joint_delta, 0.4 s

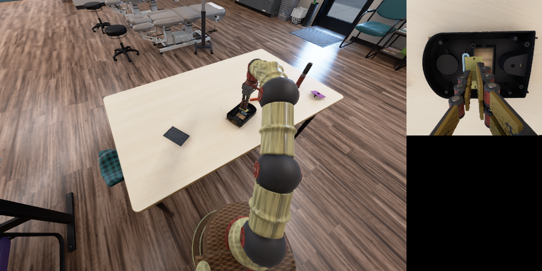R joints 15 42 14 57 0 67 -54, 763 -199 93, -1 0 -100, -63 78 0, 7. Torso joints 71. Base. Camera 53 179 793, 58 -8 -81, -13 -99 0

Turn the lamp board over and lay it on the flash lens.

R511521491476497507505498 B500500500
